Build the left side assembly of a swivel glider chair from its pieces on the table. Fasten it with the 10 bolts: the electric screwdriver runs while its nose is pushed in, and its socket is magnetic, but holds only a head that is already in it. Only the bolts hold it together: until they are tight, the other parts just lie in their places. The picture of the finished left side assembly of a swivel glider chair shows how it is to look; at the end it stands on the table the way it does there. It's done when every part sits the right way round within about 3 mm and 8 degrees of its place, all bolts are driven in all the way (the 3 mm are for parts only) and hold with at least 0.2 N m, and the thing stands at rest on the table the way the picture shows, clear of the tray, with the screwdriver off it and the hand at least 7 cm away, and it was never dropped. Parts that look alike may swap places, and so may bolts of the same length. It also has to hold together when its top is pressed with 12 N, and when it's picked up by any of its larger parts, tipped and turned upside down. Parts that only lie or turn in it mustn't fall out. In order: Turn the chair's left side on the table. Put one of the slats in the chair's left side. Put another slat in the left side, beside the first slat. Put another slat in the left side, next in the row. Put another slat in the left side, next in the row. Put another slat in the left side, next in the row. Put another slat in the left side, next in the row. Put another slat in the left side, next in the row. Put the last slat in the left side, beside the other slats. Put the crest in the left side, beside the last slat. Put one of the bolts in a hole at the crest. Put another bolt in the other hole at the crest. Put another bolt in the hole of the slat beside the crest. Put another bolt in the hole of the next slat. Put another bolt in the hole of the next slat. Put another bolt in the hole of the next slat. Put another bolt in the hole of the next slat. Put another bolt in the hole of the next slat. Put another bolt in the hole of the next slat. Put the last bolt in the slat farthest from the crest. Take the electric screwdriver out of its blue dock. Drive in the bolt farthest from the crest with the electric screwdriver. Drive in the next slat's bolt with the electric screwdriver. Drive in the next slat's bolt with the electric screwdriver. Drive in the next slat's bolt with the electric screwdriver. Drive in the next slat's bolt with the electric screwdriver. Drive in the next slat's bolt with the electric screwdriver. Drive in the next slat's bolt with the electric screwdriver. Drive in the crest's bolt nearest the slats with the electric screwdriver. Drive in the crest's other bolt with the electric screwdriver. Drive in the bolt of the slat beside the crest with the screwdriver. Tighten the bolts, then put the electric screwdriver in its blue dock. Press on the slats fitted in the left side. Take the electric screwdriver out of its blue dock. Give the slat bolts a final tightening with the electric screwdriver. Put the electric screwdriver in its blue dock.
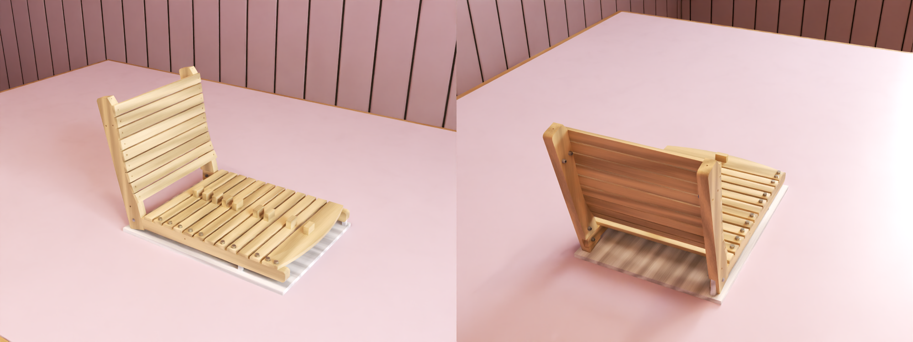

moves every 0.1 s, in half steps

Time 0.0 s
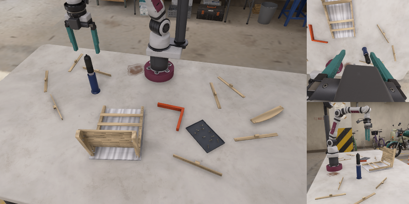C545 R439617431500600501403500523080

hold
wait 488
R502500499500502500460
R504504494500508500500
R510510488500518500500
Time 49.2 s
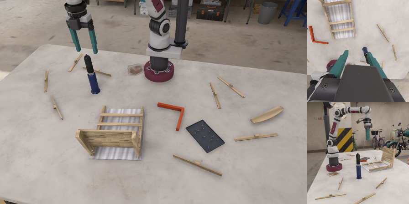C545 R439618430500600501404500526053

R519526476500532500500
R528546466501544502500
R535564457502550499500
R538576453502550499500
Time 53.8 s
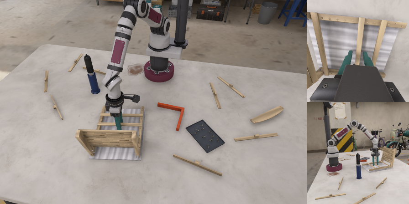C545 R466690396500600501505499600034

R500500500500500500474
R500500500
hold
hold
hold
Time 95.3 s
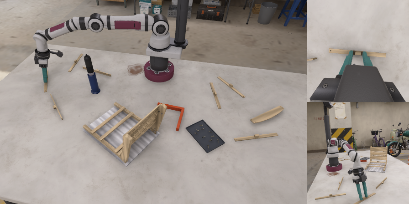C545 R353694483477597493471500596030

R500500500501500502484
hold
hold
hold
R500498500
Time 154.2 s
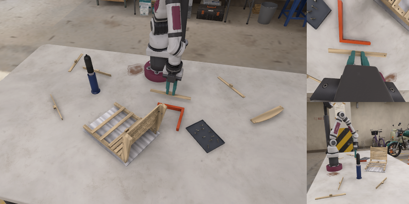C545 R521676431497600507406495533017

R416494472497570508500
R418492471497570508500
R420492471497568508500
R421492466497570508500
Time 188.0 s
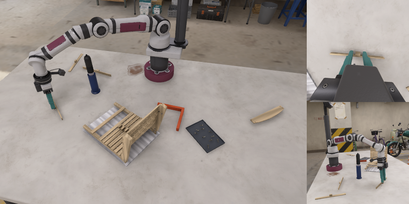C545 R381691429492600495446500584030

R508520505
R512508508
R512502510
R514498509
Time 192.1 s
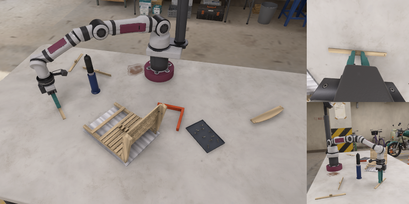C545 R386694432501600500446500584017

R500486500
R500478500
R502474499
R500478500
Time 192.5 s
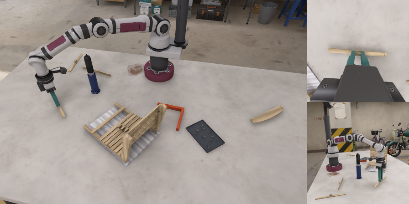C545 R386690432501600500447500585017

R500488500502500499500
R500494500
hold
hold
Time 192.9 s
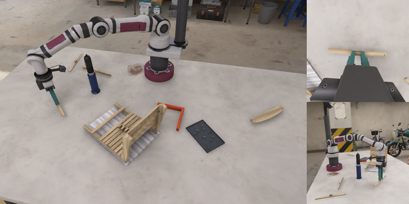C545 R386688432501600501447500585017

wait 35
R504498499500502500500
R510490494500508500500
R523478487500516500500
R545470478499526498500
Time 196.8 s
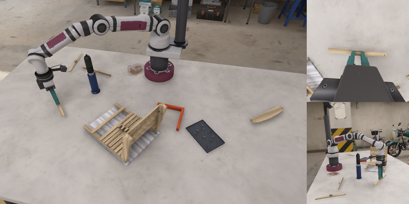C545 R388686431501600501451500587017

R565466469499534498500
R578466464500540496500
R586468461500542494500
R589470457500544494500
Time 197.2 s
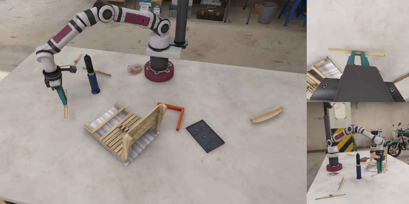C545 R403680424502600500476500597017

R590474457498544494500
R589480457499544496500
R587484458499542496500
R589488459499542496500
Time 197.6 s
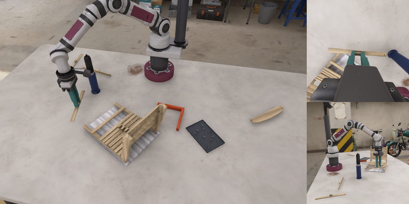C545 R421675415502600499507501600017

R592490460499544498500
R594494460499544498500
R594498460501542497500
R594506460501540497500
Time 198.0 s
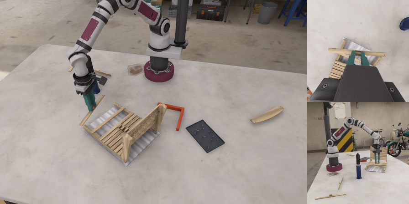C545 R439674407502600498536501593017

R588514462501540497500
R581524465499540498500
R568534470500534500500
R549540477500526500500
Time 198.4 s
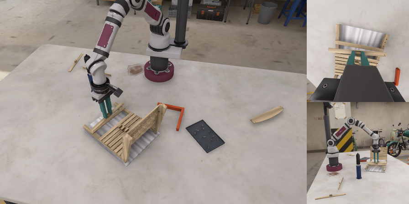C545 R456678400501600499560501580017

R533538485500516500500
R518528491
R507516497
hold
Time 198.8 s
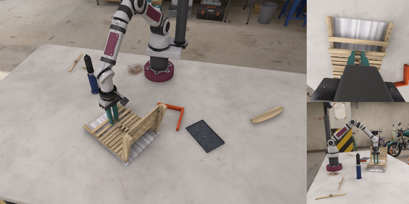C545 R460684398500600499565501576017

R500502500
hold
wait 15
R500500500500502500500
R500502500
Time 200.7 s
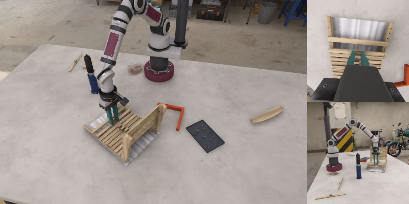C545 R460685398500600499566501575017

R499506498
R499508498
R499508498
R500506500
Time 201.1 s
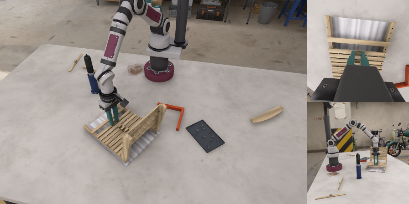C545 R460686397500600499566501575017

R500504500
R500504500500500500515
R500502500500500500509
R500502500
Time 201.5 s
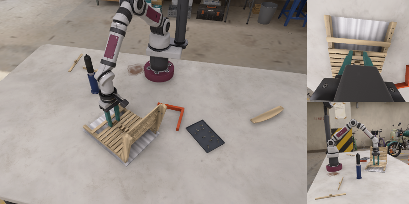C545 R460687397500600499566501575032

hold
hold
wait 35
R500494500
R501484502
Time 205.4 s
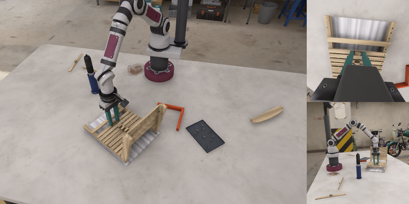C545 R460686397500600498566501575026

R491470510502498499500
R477458524503496497500
R458454542504496494500
R441460559504494494500
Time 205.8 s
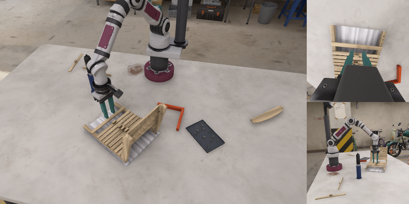C545 R454678404503600500564498577026

R429472570506492493504
R426484576506492493500
R423490579508492493500
R419490580506492493500
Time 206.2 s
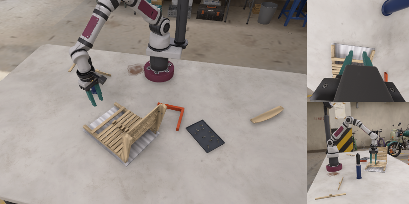C545 R439674419509600504559492580030

R418490581505492492500
R417492579503492492500
R418494583504490494500
R424494587502490495500
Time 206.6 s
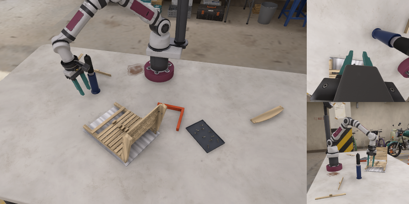C545 R423672435514599506553488584030

R430494591500492496500
R433494592499492496500
R438496595499490496500
R447496596499490496500
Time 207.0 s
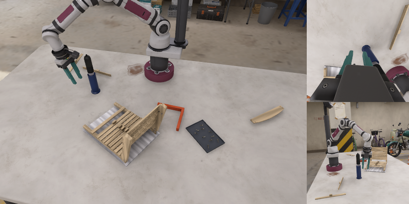C545 R410671454518598504548487587030

R453500600497490499500
R454502603496490501500
R455504605497490503500
R459508610498488505500
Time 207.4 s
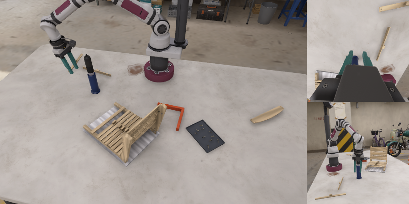C545 R401671475517598502542491590030

R461510611498486507500
R461512609499486509500
R462514607499486509500
R466516605499486509500
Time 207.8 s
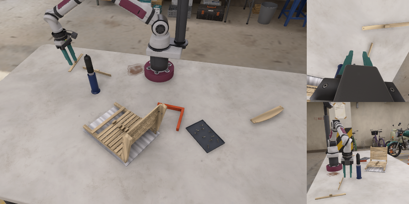C545 R394673497512599501533495594030

R466520605500486511500
R466522607501486513500
R467526603501486513500
R471534597500486511500
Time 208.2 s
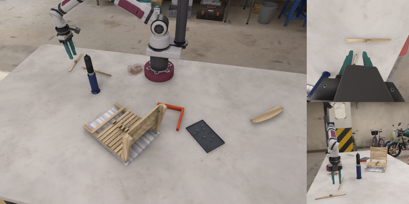C545 R387678518505600500524499597030

R477538580499488509500
R485534555501492508500
R490522530
R496510512501498504500
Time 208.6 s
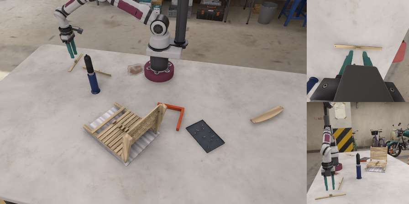C545 R385684527501600500519500598030

hold
hold
R498500501
hold
hold
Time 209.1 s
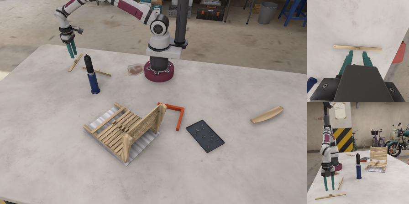C545 R385684528500600500519500598030

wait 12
R500504500
R500510500
R498520501499498498500
R498532501
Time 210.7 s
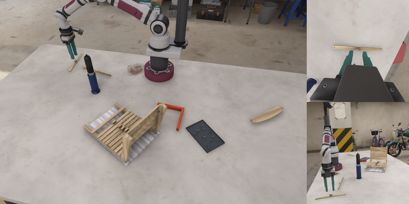C545 R385686528501600500518500598030

R498538501500498500500
R499534498
R499526498
R500516500
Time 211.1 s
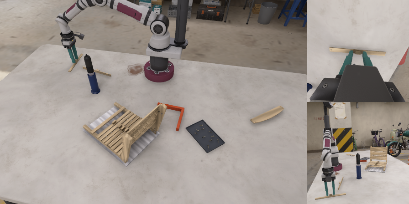C545 R384693527501600500517500599030

R498508501
hold
R500502500
R500500500500500500484
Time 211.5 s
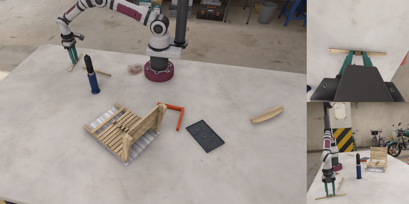C545 R384694528501600500517500599030

hold
hold
hold
hold
R501494502500500500496
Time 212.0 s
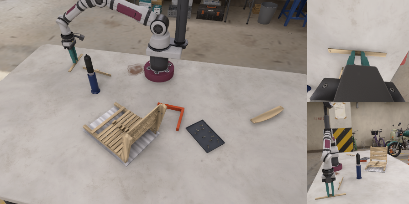C545 R384694528501600500517500599017

R503488501
R502480499
R499474498
R500476500
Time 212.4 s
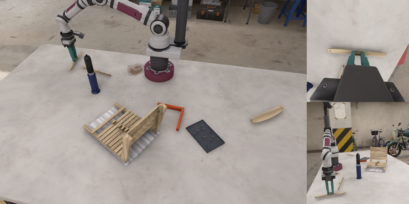C545 R384690528501600500517500598017

R500482500
hold
hold
R500500500
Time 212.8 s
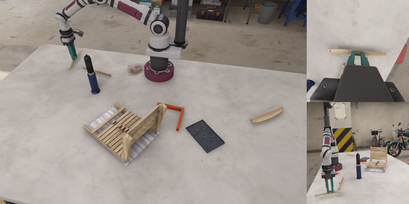C545 R384688528501600500517500599017

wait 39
R500496496500496500500
R502490484500492500500
R504482466502484499500
R505474440501472497500
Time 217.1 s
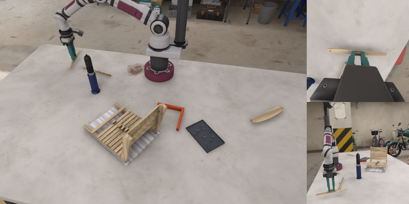C545 R385686524501600501511499599017

R509474417500462496500
R516478402500458494500
R522484395500454494500
R522490395498452494500
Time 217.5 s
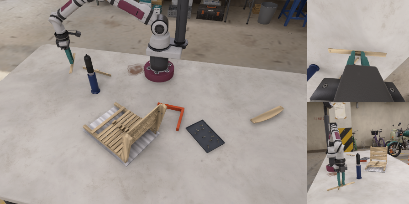C545 R387682506504600502482498598017

R523492399497452497500
R524494401497450497500
R526490400497448497500
R530488399499446498500
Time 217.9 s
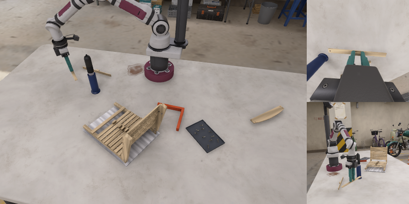C545 R392680485505600503449500586017

R531486398497444499500
R531486398497444499500
R534484399498442501500
R538484404499442503500
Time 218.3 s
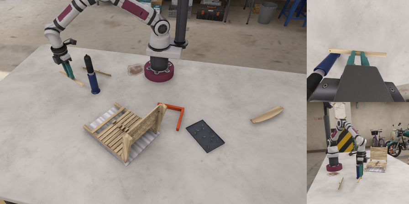C545 R398677464503600504420500559017

R541486407496442501500
R543486411496442501500
R546488414496444501500
R552488413498444501500
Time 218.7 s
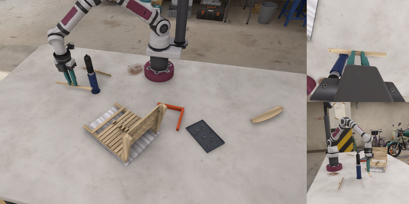C545 R407674446500600504403499523017

R561492412497446499500
R566494415497448499500
R572498419497450497500
R578500423497450497500
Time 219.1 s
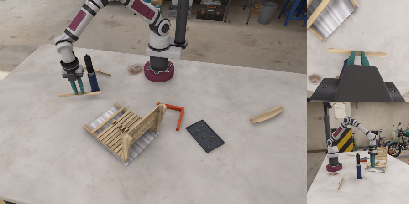C545 R420673429499600503401499485017

R583502427495452498500
R584504429495454498500
R587508430497454497500
R587508432497456497500
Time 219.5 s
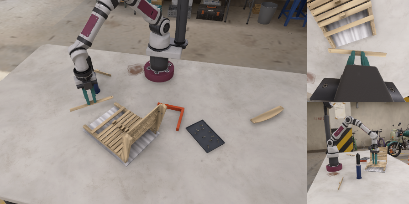C545 R437674414499600501412499453017

R587514437497456497500
R580526441497458497500
R569536452499464498500
R549542466499474498500
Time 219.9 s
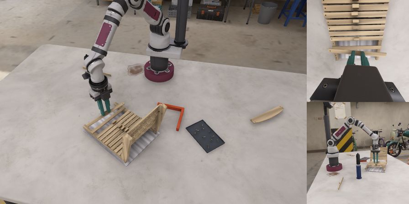C545 R453678402500600500429500430017

R529540480497482499500
R512530493
R504516499
hold
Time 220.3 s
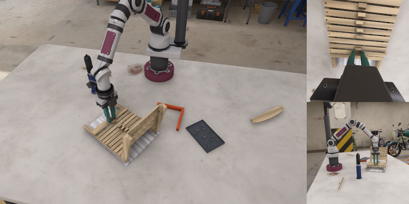C545 R457684400501600499435500424017

R500502500
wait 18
R499502503
R499506503
R498508501
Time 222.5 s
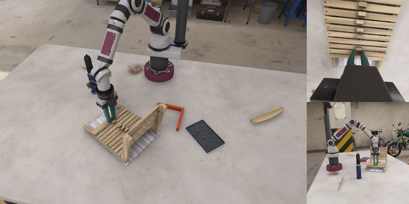C545 R457685400501600499434500424017

R500506500
R501504502
hold
R500502500500500500514
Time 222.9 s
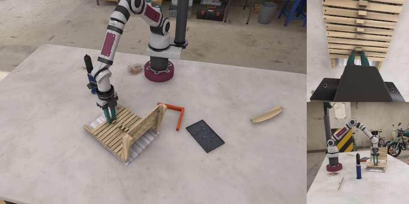C545 R457686400501600499434500425017

R500502500500500500509
hold
R500500500
hold
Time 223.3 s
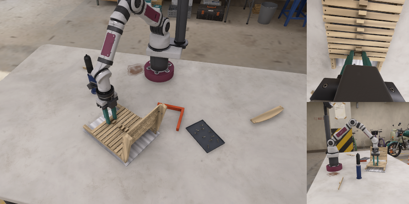C545 R457686400501600499434500425026

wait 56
R500498500
R498488501
R493476505500504500500
R482462515500510500500
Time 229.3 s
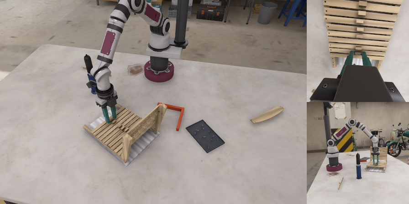C545 R456684401501600499434499425026

R467452532499518498500
R450452549499528498500
R438458562499534498504
R432466569499534498500
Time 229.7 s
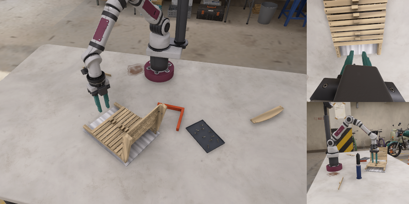C545 R447675410501600497422499438026

R428470575499534498500
R427474577502536499500
R427474577502536499500
R424474576502534499500
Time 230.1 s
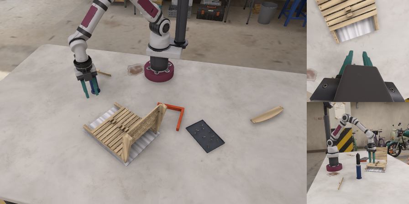C545 R433669425502600496409500459030

R422474577501534497500
R424476581501534497500
R428480586501534497500
R436484589501534497500
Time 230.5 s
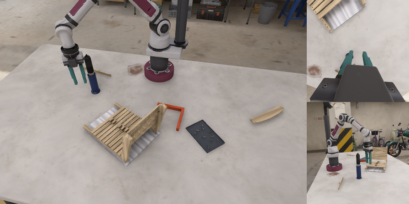C545 R418664441503600495402502482030

R446490594501532497500
R462496596501532497500
R479506600502532499500
R495516603504530500500
